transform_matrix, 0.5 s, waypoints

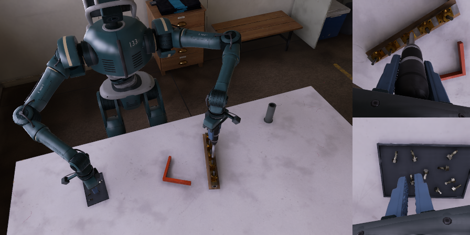R 485 -260 38, 1 1 -100, -94 -34 -1, 12. L 496 298 211, -2 -2 -100, 50 -86 0, 33. Base. Camera 1198 -37 1123, -67 17 -72, 29 96 -5
right matrix: 0.343 -0.939 0.005 0.485 -0.939 -0.343 0.010 -0.260 -0.007 -0.009 -1.000 0.038; gripper: 0.012
left matrix: 0.864 0.503 -0.024 0.496 0.503 -0.864 -0.017 0.298 -0.030 0.003 -1.000 0.211; gripper: 0.033
base: 0.000 0.000 0.000

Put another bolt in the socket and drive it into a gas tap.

right matrix: 0.343 -0.939 0.006 0.485 -0.939 -0.343 0.010 -0.260 -0.007 -0.009 -1.000 0.038
left matrix: 0.864 0.503 -0.023 0.496 0.503 -0.864 -0.017 0.298 -0.029 0.003 -1.000 0.199; gripper: 0.000
